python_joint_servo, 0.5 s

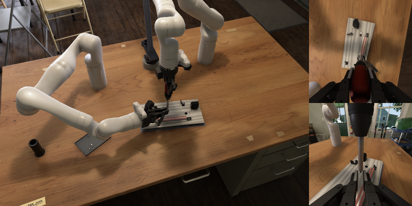R joints -41 88 -64 103 -2 41 112, 425 -74 93, -25 93 -27, 97 26 0, 11. L joints 82 49 77 74 -46 91 -103, 420 -51 250, 0 3 -100, 100 0 0, 32. Camera 1155 -357 1109, -60 20 -77, 31 95 0
right.servo_j([-0.722, 1.532, -1.112, 1.806, -0.039, 0.713, 1.959])
right.gripper.move(0.011)
left.servo_j([1.433, 0.850, 1.339, 1.296, -0.798, 1.591, -1.790])
left.gripper.move(0.032)

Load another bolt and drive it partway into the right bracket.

right.servo_j([-0.742, 1.530, -1.108, 1.788, -0.032, 0.748, 1.964])
left.servo_j([1.434, 0.840, 1.345, 1.289, -0.790, 1.602, -1.773])
left.gripper.move(0.000)
